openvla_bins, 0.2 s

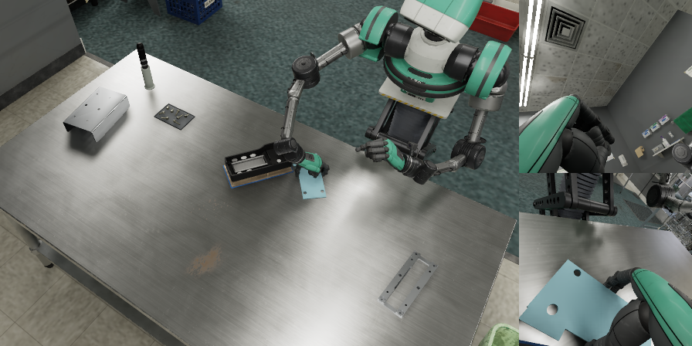R 189 0 1721, 0 58 82, 99 -8 6, 82, tips 15 1 125, 23 97 126, 6 97 125, -10 43 56, -22 42 51. L 311 -70 1412, -97 6 23, 21 65 73, 0, tips 21 -44 81, 17 -47 124, 7 -43 74, -10 -41 66, -22 -39 59. Base. Camera 1349, -1 -63 -77

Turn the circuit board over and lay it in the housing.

127 117 116 128 128 128 177 128 128 128 128 128 128 128 128 128 128 128 128 128 128 128 136 134 133 120 140 134 0 128 128 128 128 128 128 128 128 128 128 128 128 128 128 128 128 128 128
